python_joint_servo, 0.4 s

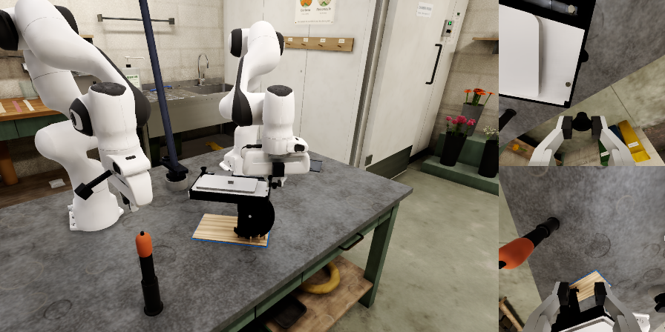R joints 21 -22 -21 151 -9 49 -84, 459 -354 262, -1 1 -100, -100 -3 1, 30. L joints 22 16 10 113 -4 52 -1, 576 43 236, 0 0 -100, 58 81 0, 22. Camera 1132 -550 649, -69 60 -41, 65 76 2
right.servo_j([0.371, -0.378, -0.364, 2.641, -0.155, 0.862, -1.471])
right.gripper.move(0.030)
left.servo_j([0.380, 0.279, 0.183, 1.964, -0.066, 0.905, -0.021])
left.gripper.move(0.022)

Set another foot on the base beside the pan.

right.servo_j([0.222, -0.370, -0.460, 2.667, -0.213, 0.822, -1.433])
left.servo_j([0.405, 0.295, 0.193, 1.935, -0.073, 0.919, 0.025])
left.gripper.move(0.014)
